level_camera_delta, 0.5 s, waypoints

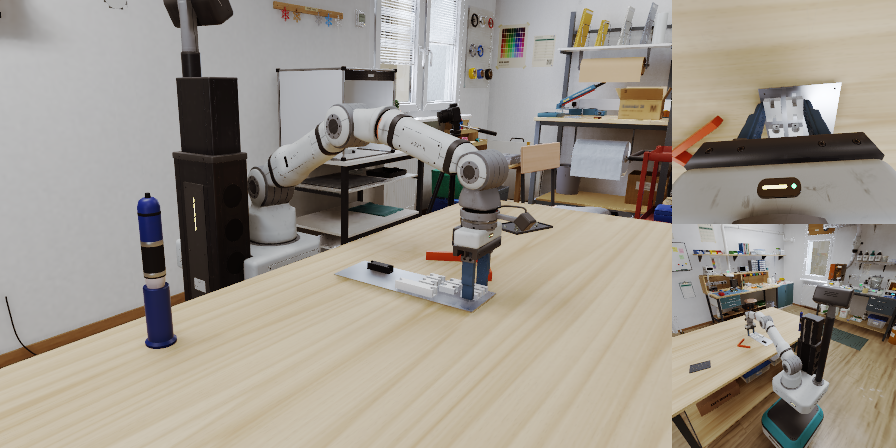R 263 364 918, 1 100 0, -62 0 -78, 52. Base. Camera 1147, 0 25 97, 100 0 0

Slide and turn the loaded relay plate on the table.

R452498611500430501490
